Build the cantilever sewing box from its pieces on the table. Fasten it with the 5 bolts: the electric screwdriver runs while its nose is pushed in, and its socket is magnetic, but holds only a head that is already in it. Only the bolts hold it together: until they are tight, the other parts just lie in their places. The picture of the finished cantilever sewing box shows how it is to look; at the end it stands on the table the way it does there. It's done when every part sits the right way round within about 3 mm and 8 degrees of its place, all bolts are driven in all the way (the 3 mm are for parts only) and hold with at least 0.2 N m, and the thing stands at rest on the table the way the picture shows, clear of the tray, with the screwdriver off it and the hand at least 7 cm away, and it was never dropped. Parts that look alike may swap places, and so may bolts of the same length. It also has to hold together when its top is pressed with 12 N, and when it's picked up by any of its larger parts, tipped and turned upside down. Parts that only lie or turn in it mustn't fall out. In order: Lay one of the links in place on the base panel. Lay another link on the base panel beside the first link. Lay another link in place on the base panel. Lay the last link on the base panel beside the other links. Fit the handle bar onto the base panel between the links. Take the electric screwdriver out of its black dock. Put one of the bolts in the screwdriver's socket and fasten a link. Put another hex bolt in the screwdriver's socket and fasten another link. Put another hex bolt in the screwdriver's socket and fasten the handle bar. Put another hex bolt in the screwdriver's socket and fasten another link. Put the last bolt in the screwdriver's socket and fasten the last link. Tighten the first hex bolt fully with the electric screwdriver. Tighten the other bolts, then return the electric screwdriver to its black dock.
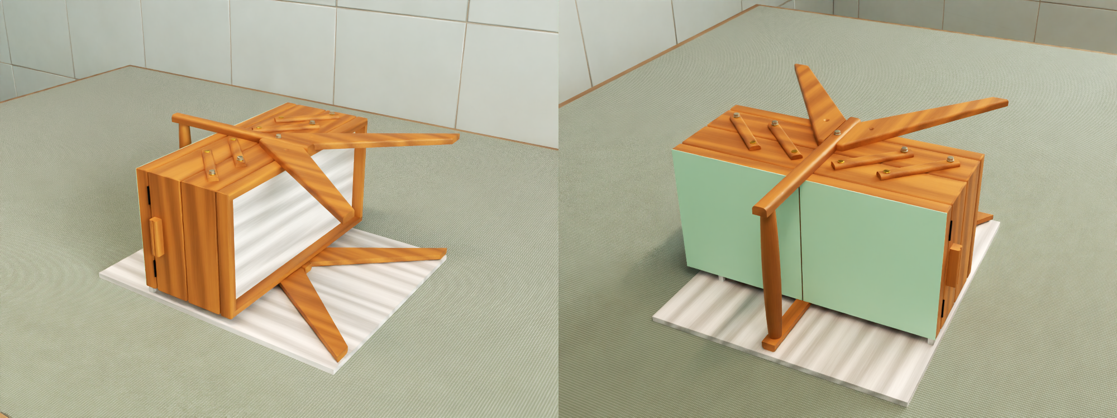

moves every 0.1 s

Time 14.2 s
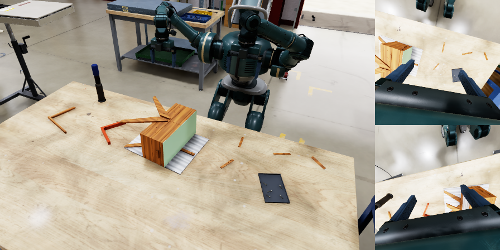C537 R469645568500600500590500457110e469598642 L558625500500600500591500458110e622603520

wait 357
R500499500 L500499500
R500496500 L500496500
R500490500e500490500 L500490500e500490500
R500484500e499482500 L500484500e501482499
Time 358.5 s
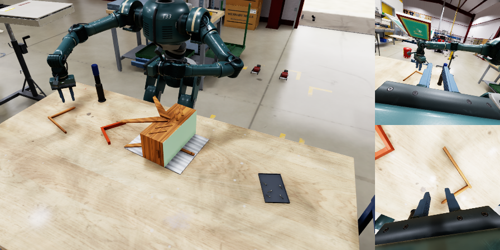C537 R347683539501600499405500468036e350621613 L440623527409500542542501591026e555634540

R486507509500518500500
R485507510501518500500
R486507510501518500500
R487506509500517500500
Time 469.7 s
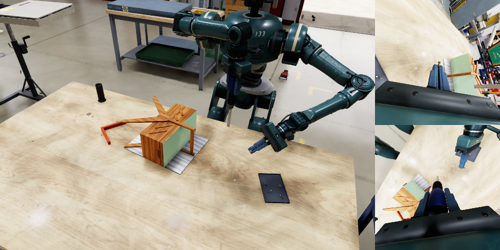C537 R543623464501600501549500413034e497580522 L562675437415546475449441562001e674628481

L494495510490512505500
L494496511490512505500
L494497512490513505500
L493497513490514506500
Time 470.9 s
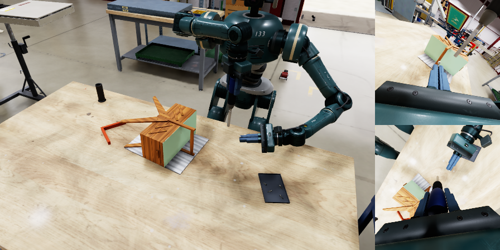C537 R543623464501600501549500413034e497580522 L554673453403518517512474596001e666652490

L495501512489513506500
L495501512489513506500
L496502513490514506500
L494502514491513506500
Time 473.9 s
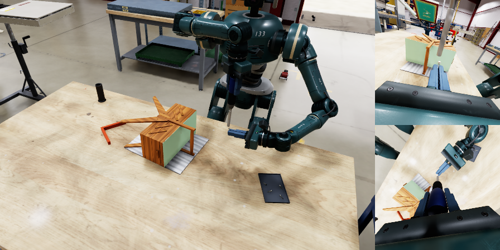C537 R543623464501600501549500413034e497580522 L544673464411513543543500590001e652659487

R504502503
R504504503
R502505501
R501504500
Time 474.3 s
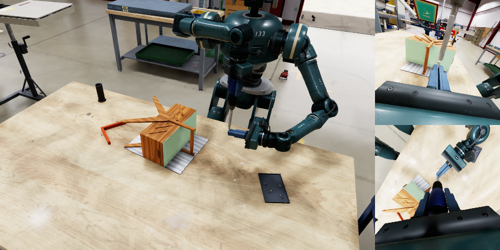C537 R544626464501600501549500413034e497580521 L544673464411513543543500590001e652659487

R501503500
R500502500
hold
R500499500
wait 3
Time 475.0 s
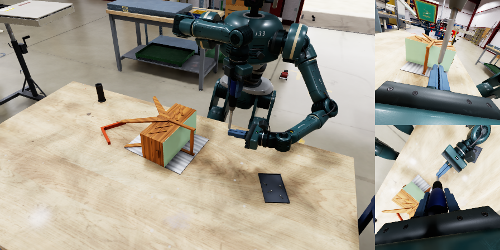C537 R544626464501600501549500413034e496581521 L544673464411513543543500590001e652659487

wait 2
R500500500
hold
R499501501
R498501500
R499501499
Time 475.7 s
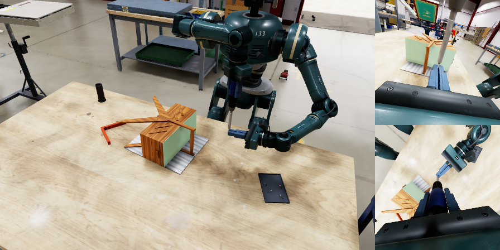C537 R544627464502600501549500413034e496581521 L544673464411513543543500590001e652659487

R501500498
R502500499
R502500500
R501500502
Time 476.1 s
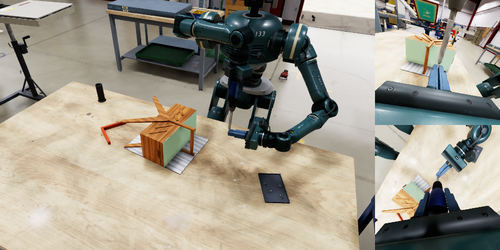C537 R544627464501600501549501413034e497581521 L544673464411513543543500590001e652659487

R500500502
R499500501
R499500500500506500500
R500500500500514500500
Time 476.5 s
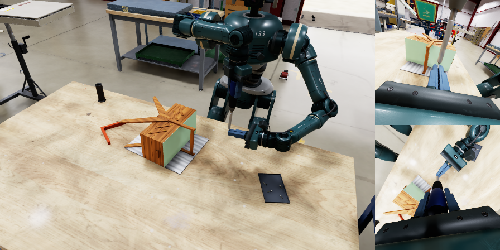C537 R544627464501600501544500410034e496581521 L544673464411513543543500590001e652659487

R500500500500519500500
R500500500500519500500 L500499500
R500500500500519500500
R500500500500519500500
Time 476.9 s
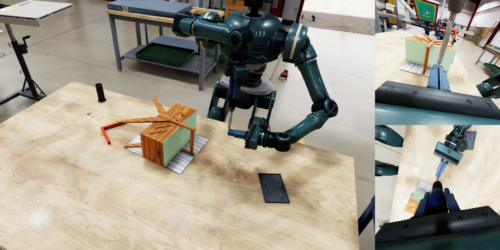C537 R544627464501600501515500401034e496580521 L544673464411513543544500590001e652659487

R500500500500519500500
R500499500500519500500
R500500500500519500500
R500500501500519500500
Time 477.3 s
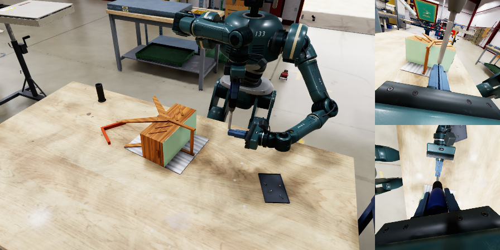C537 R544627464501600500486501401034e497580522 L544673464411513543543500590001e652659487

R500500501500519500500
R500500500500519500500
R500500500500519500500
R500500500500518500500
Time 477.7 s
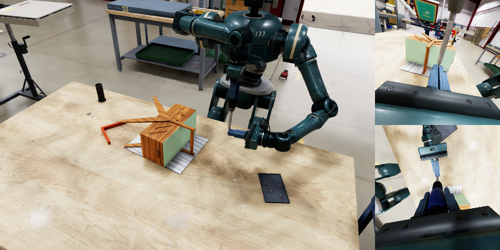C537 R544627465501600500458500409034e497579522 L544673464411513543543500590001e652659487

R500500501500518500500
R500500500500519500500
R500500500500513500500
hold
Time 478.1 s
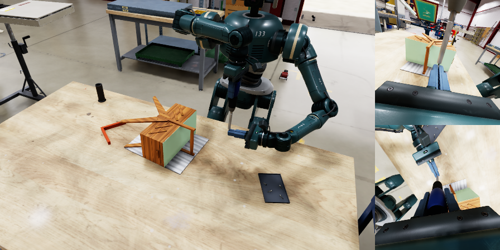C537 R544627465501600500439501421034e497578522 L544673464411513543543500590001e652659487

hold
hold
Re496521493
L500499500500500501500
L500500500
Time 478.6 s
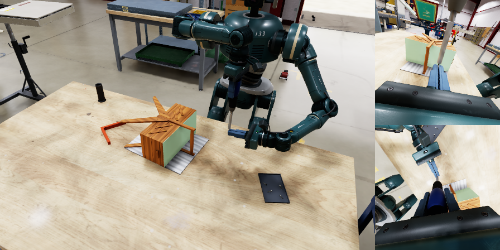C537 R545627465501600500439500421034e496583521 L544673464411513543543500590001e652659487

hold
hold
hold
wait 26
L500500500500500500514
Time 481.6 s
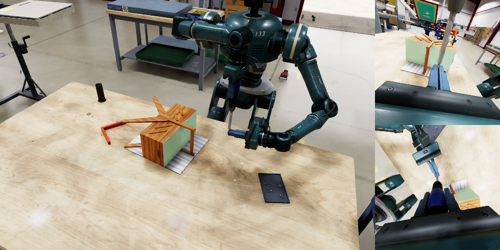C537 R544627465501600500439501421034e496583521 L544673464411512543543500590001e652659487

L500500500500500500508
hold
hold
hold
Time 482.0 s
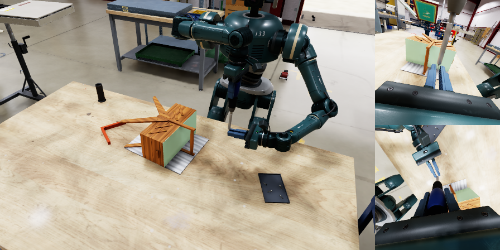C537 R544628465501600500439500421034e496583521 L544673464411512543543500590009e652659487

L507500496
L516500491
R494498500500497500500 L520500488503499496500
R485498500500494500500 L519502488508497492500
